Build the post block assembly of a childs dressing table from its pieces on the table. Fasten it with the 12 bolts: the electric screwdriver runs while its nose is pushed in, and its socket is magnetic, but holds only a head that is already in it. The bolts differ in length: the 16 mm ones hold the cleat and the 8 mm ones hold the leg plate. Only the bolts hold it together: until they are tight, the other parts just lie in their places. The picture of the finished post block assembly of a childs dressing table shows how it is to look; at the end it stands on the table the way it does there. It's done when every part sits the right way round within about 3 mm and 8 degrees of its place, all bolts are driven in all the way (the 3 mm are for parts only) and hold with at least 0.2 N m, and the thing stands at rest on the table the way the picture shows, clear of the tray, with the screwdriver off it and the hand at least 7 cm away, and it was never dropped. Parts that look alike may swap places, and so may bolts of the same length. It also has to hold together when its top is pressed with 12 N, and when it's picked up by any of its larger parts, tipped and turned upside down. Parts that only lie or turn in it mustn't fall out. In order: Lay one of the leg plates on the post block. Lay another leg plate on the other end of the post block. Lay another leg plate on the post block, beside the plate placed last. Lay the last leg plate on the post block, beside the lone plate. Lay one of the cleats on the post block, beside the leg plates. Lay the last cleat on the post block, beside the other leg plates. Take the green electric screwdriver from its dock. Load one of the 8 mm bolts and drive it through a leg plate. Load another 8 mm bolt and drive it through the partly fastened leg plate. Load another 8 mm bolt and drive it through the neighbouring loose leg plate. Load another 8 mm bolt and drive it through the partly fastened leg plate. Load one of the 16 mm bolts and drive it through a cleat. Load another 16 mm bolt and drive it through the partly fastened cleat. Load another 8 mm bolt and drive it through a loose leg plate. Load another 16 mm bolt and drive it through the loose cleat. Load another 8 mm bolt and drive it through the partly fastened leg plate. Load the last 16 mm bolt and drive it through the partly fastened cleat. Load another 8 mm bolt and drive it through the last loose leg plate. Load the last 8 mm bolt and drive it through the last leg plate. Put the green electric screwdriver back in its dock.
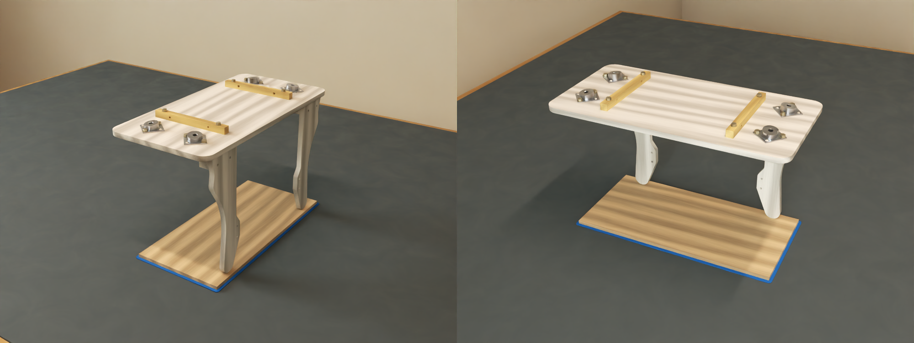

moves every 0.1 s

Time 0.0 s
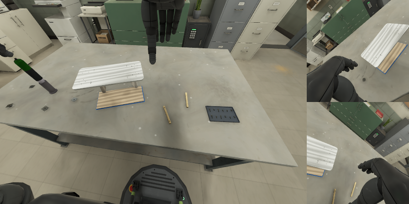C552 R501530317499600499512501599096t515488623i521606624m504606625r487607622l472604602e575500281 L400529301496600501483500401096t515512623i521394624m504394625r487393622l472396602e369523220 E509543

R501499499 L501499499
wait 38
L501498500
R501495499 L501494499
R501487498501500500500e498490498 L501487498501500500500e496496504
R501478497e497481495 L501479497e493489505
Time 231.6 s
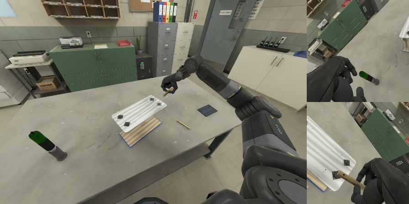C539 R526586377501600499417501556000t518534606i519555608m506544568r490541561l478539556e598564319 L395555285496600500519501402016t517475607i517431608m506457574r490459566l479461559e370536197 E476536

R462499476499472500500e480502513
R462499476500472500500
R462499476500472500500
R462499476500473500500
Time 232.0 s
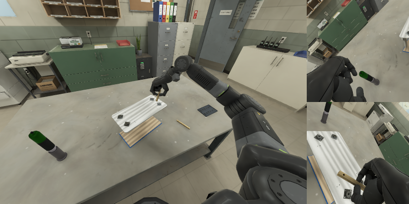C539 R512586369501600499402501521000t518534606i519555608m506544568r490541561l478539556e590565324 L395554285496600500519501402016t517475607i517431608m506457574r490459566l479461559e370536197 E476536

R462499476500473500500
R462501476500473500500
R463503476499472500500
R464506477499472501500
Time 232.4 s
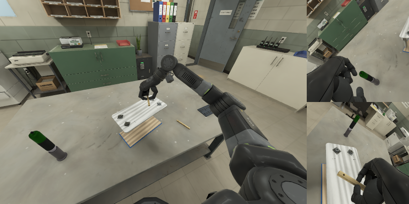C539 R497586361502600500401502483000t518534606i519555608m506544568r490541561l478539556e576567329 L395554285496600500519501402016t517475607i517431608m506457574r490459566l479461559e370536197 E476536

R465509478500473501500
R465513478500473500500e462503508
R466514478500473500500
R470516480500475500500
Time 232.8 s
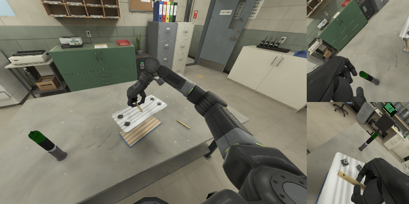C539 R483591354502600500414501448000t518534606i519555608m506544568r490541561l478539556e562568332 L395554285496600500519501402016t517475607i517431608m506457574r490459566l479461559e370536197 E476536

R474518483500479500500
R482521487500485500500
R490522492500491501500
R496520496
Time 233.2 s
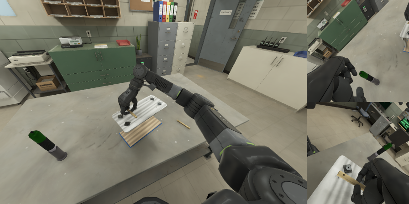C539 R474599349502600500428501430000t518534606i519555608m506544568r490541561l478539556e552572332 L395554285496600500519501402016t517475607i517431608m506457574r490459566l479461559e370536197 E476536

R500514499
R501508499500500500500
hold
hold
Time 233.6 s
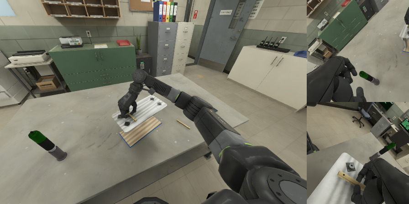C539 R474604349501600500429501430000t518534606i519555608m506544568r490541561l478539556e551574332 L395554285496600500519501402016t517475607i517431608m506457574r490459566l479461559e370536197 E476536

R501499500
hold
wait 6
Ri500497499
hold
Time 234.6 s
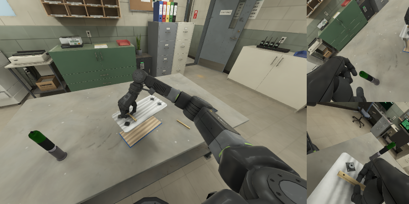C539 R473604349501600500429501430000t518534606i519555608m506544568r490541561l478539556e551574332 L395554285496600500519501402016t517475607i517431608m506457574r490459566l479461559e370536197 E476536

hold
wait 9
R502500499
R501502499500502500500
R501503499500503500500
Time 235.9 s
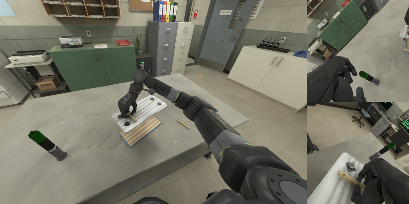C539 R474604349502600500428501430000t518534606i519555609m506544568r490541561l478539556e552575332 L395554285496600500519501402016t517475607i517431608m506457574r490459566l479461559e370536197 E476536

R501502499
R502501499
hold
R501500499
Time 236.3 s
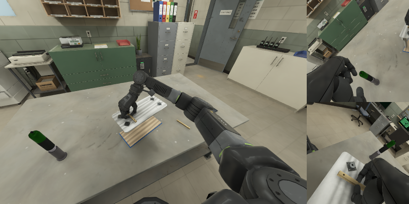C539 R474605349502600500427501432000t518534606i519555609m506544568r490541561l478539556e552575332 L395554285496600500519501402016t517475607i517431608m506457574r490459566l479461559e370536197 E476536

R501500500
R501501500
hold
R501499499
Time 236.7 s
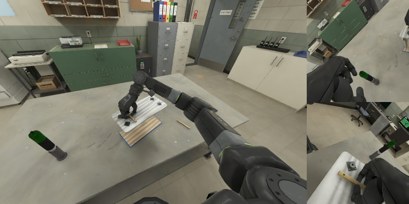C539 R474605349502600500427501432000t518534606i519555609m506544568r490541561l478539556e552575332 L395554285496600500519501402016t517475607i517431608m506457574r490459566l479461559e370536197 E476536

hold
hold
hold
hold
hold
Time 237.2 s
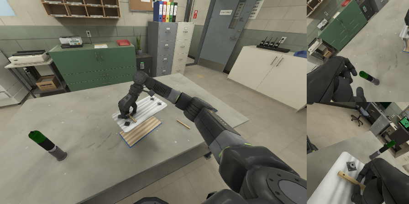C539 R474605349502600500427501432000t518534606i519555609m506544568r490541561l478539556e552575332 L395554285496600500519501402016t517475607i517431608m506457574r490459566l479461559e370536197 E476536

Ri501497498
hold
hold
hold
hold
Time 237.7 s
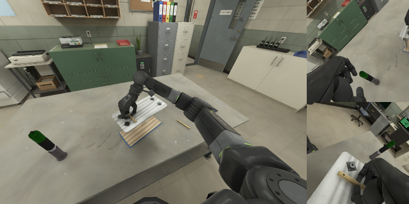C539 R474605349502600500427501432000t518534606i519555608m506544568r490541561l478539556e552575332 L395554285496600500519501402016t517475607i517431608m506457574r490459566l479461559e370536197 E476536

R502499500
hold
hold
hold
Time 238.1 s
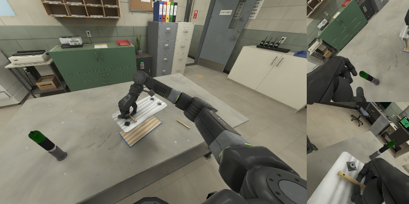C539 R474605349502600500427501432000t518534606i519555608m506544568r490541561l478539556e552575332 L395554285496600500519501402016t517475607i517431608m506457574r490459566l479461559e370536197 E476536

hold
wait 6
Rt500501500
Ri500499500
Rt500499500i500501500
